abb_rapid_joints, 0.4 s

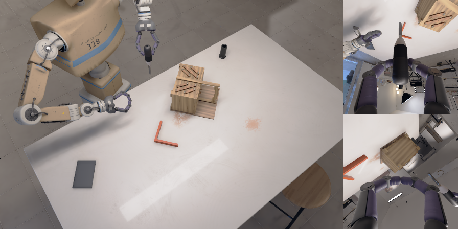R joints 48 66 -101 122 20 2 6, 362 -139 930, 53 82 -23, -47 51 73, 0, tips 0 -7 129, 0 7 130. L joints 124 19 -82 112 -68 7 54, 388 4 1168, 38 -47 -80, 77 63 -1, 28, tips 0 22 145, 0 -23 146. Torso joints 509. Base. Camera 996 -780 2135, -28 47 -84, 85 52 0
T_ROB_R: MoveAbsJ [47.7,65.8,-101.1,121.9,20.4,2.2,6.4], vmax, fine, tool0;
T_ROB_R: g_MoveTo 0.0;
T_ROB_R: Set_thumb [0.0,-6.5,129.1];
T_ROB_R: Set_index [0.0,6.6,129.9];
T_ROB_L: MoveAbsJ [123.6,18.8,-82.2,112.3,-68.4,7.0,53.5], vmax, fine, tool0;
T_ROB_L: g_MoveTo 27.9;
T_ROB_L: Set_thumb [0.0,22.0,145.2];
T_ROB_L: Set_index [0.0,-22.5,146.0];
Set_torso [508.9];
Set_base [0.0,0.0,0.0];

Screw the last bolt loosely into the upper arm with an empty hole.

T_ROB_R: MoveAbsJ [38.4,45.3,-99.8,110.4,37.9,10.2,-33.7], vmax, fine, tool0;
T_ROB_R: Set_thumb [0.0,-0.8,125.1];
T_ROB_R: Set_index [0.0,-1.4,125.9];
T_ROB_L: MoveAbsJ [123.7,15.2,-80.8,117.0,-69.1,4.4,62.1], vmax, fine, tool0;
T_ROB_L: g_MoveTo 12.9;
T_ROB_L: Set_thumb [0.0,-5.1,133.1];
T_ROB_L: Set_index [0.0,18.3,124.1];
Set_base [0.0,-0.1,0.0];
